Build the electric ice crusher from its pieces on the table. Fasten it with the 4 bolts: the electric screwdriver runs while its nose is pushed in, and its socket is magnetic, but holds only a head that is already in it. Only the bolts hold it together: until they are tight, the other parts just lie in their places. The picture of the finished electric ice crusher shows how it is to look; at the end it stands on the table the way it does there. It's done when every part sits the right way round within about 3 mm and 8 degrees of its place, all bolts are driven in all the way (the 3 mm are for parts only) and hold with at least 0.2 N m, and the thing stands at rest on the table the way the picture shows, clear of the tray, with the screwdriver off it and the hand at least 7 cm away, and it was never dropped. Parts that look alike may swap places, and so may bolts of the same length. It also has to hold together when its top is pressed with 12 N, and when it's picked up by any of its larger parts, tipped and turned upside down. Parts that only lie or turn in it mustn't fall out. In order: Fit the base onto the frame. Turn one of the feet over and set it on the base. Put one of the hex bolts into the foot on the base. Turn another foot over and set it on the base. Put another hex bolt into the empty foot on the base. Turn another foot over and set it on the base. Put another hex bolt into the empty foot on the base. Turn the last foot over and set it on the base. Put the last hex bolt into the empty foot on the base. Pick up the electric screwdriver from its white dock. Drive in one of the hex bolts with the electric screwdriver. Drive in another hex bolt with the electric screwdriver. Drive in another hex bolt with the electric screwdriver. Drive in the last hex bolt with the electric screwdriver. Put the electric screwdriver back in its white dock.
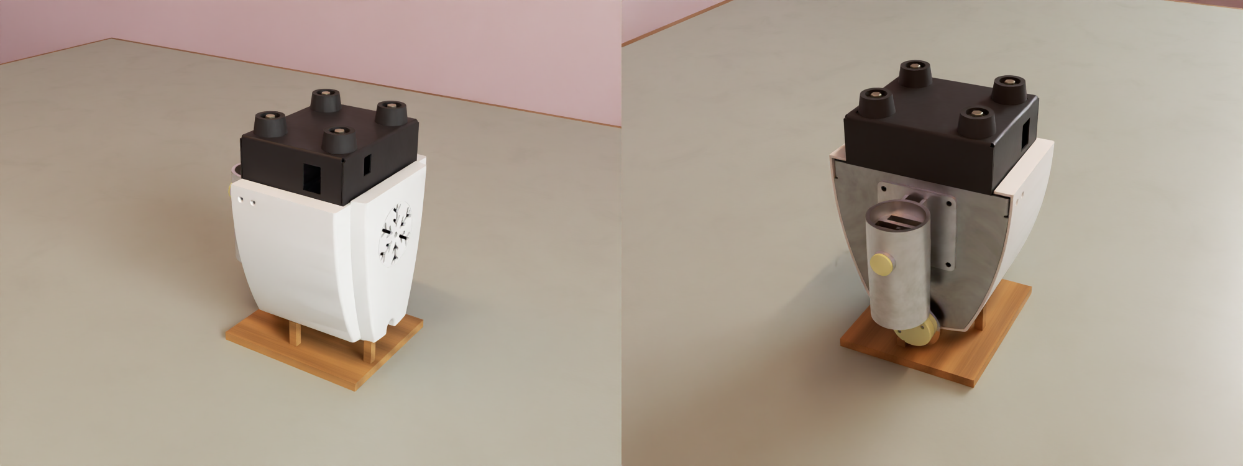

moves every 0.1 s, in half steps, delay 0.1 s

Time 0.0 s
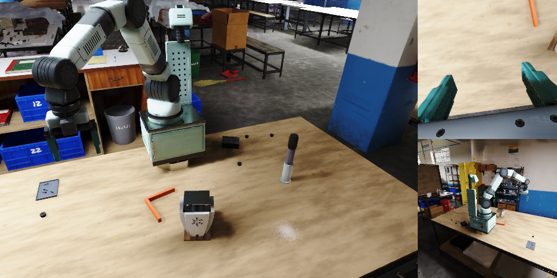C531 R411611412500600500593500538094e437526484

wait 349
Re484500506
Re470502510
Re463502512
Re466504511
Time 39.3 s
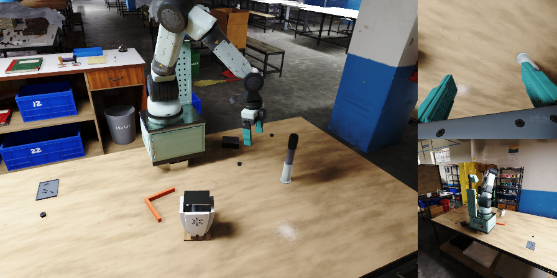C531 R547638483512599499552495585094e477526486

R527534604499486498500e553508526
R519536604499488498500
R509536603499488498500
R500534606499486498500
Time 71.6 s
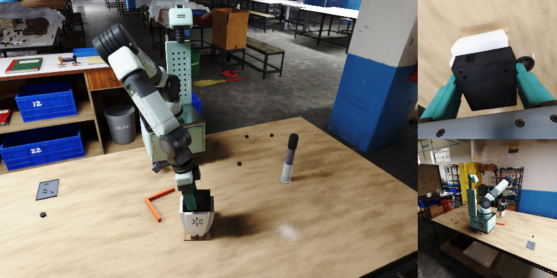C531 R489664423520598499498501600075e434547460

hold
R501500498
hold
R501502498
hold
hold
hold
R500500500
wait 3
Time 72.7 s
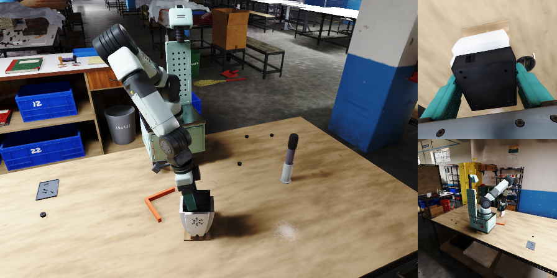C531 R489664423520598499498501600075e434547460

hold
hold
Re522488504
hold
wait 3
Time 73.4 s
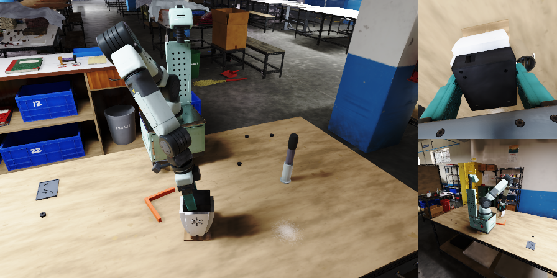C531 R489664423520598499498501600075e436546460

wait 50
R500502500501498498500
hold
hold
R502502501
hold
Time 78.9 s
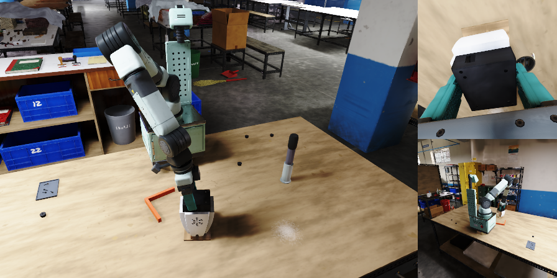C531 R489664423521598500497501600075e436546460

hold
hold
R501500498
R501502498
R500502500
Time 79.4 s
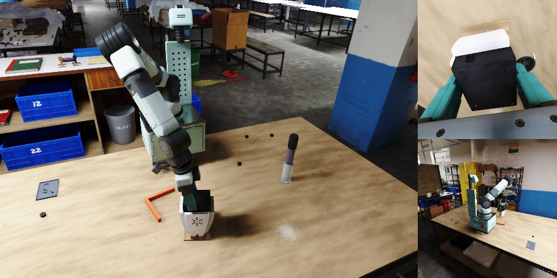C531 R490664423521598500497501600075e436546460

hold
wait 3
Re520492502
hold
hold
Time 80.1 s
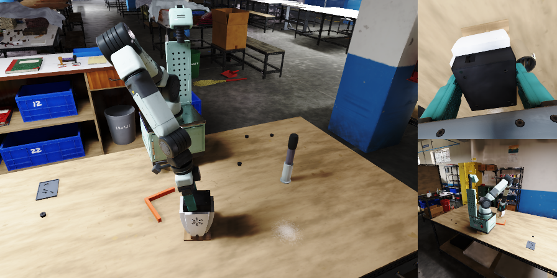C531 R490664423521598500497501600075e437546460

hold
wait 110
R500502500500500500519
hold
hold
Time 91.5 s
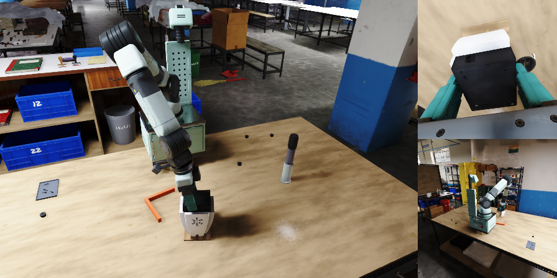C531 R489664423521598500497501600075e439545460

hold
hold
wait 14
R502496501
R501486502
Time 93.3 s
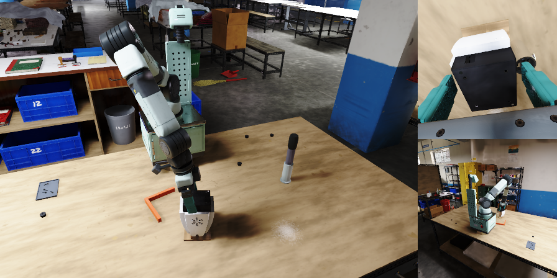C531 R489664423521598500497501600094e439545460

R503468509500500500460
R511446520500502500460
R523436540506506502460
R536438563511516505460
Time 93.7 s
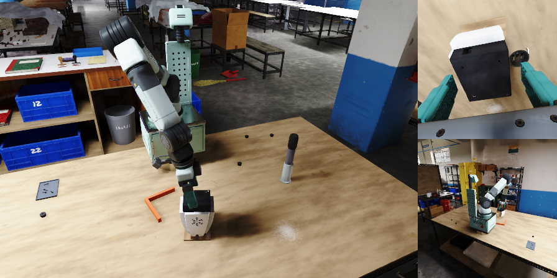C531 R491658425521598500498501600085e438541464

R544458582518524510465
R553480595524532511500
R556502598526536512500
R553520595525536516500
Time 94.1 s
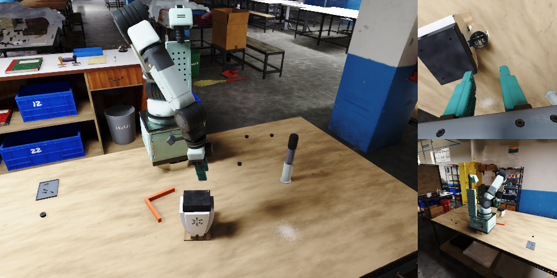C531 R500649441516598508514490598036e447532473

R554532593526536518500
R554538593526538518500
R550542590523538519500
R549546594523536521500
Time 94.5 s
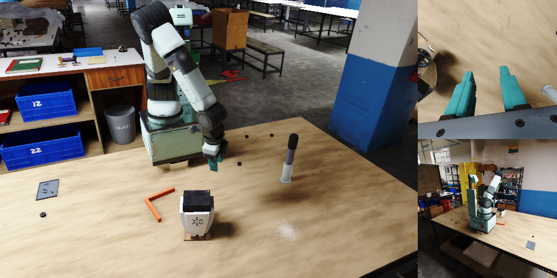C531 R511654460508597522542476588036e461533471

R549548590523536521500
R549552590522536523500e576548477
R546552585520534525500
R546554585518534524500
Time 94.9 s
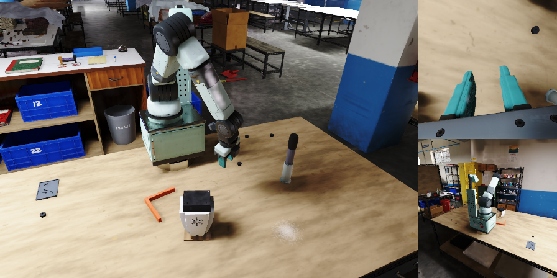C531 R521665480500593537567472569036e478541467

R548554585517534526500
R548556585517534528500
R546554585516532530500
R546554585516532530500
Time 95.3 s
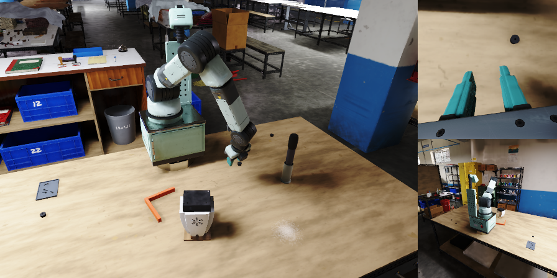C531 R531676497493587549586480547036e496554465

R542550575515530527500
R533544564513526525500
R521534548509518519500
R511524533505510512500
